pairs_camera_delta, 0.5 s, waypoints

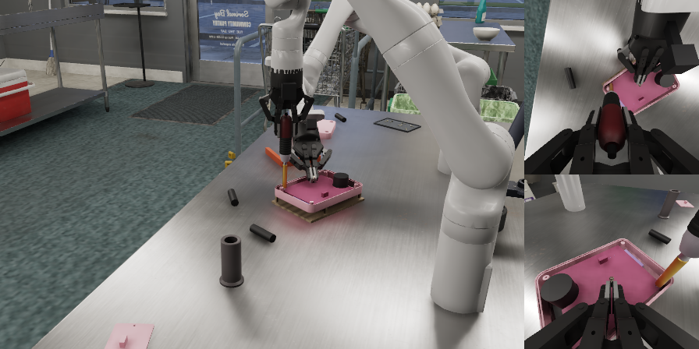R 131 -3 1330, 8 82 -57, -99 3 -10, 2. L 58 -115 1241, 0 92 39, 100 -3 7, 29. Camera 579, 0 -92 -39

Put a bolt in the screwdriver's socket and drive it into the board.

R: position x=+0 y=+9 z=+3 rotation rx=+0.0 ry=-0.1 rz=-0.1 grip=-2 | L: position x=+0 y=+6 z=+2 rotation rx=+0.3 ry=+0.0 rz=+0.1 grip=-10
